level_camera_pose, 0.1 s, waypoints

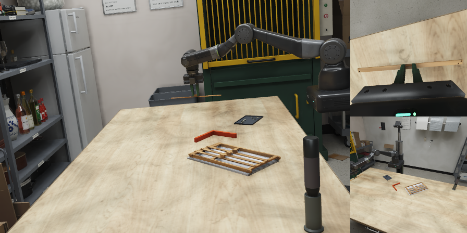R 70 468 2445, 3 99 16, 97 0 -23, 17. Base. Camera 1312, -3 24 97, 99 11 0
R517617861503599516597500477017 B500500500

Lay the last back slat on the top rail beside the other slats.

R517617861504599516597499477014 B500518500
